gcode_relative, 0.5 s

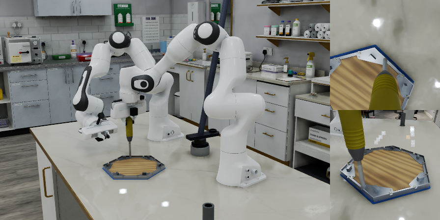R 434 -233 100, -20 94 -26, 98 21 0, 9. L 352 -109 196, 2 -4 -100, -97 -25 0, 34. Camera 1062 1658 707, -45 -86 -23, -89 46 -2

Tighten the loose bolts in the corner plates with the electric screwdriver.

T1 G91 G1 X0.0 Y0.0 Z0.0 A0.0 B0.0 C0.0 S9.7
T2 G91 G1 X0.0 Y0.0 Z0.0 A0.0 B0.0 C0.0 S27.1
